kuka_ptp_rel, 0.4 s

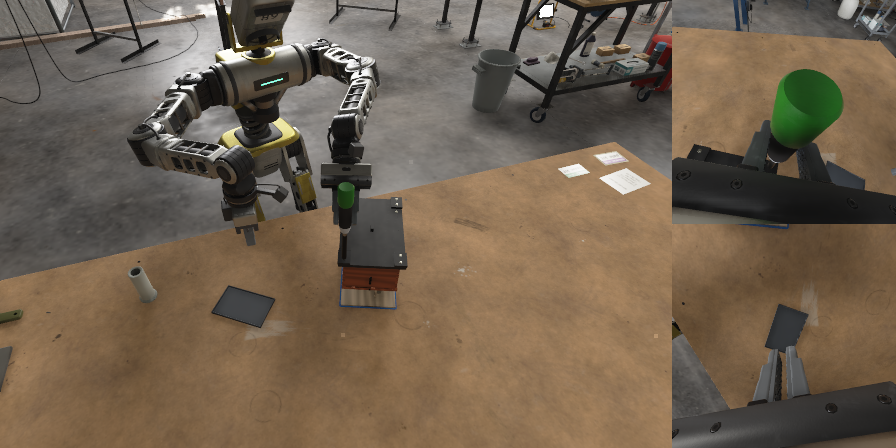R joints 95 42 -81 67 -91 102 -45, 549 -304 271, 0 0 -100, 94 -34 0, 8. L joints 103 -6 -101 43 -87 40 19, 678 -128 339, 64 -47 -61, -59 -81 0, 29. Torso joints 403. Base. Camera 1192 -507 960, -58 40 -71, 57 82 0

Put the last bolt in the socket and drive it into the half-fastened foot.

R: PTP_REL {A1 0.00, A2 -0.06, A3 -0.01, A4 -0.12, A5 -0.01, A6 0.00, A7 -0.05}
R: GRIP(8.8)
L: PTP_REL {A1 -0.33, A2 -0.23, A3 0.01, A4 -0.43, A5 -0.02, A6 -0.15, A7 -0.24}
L: GRIP(0.2)
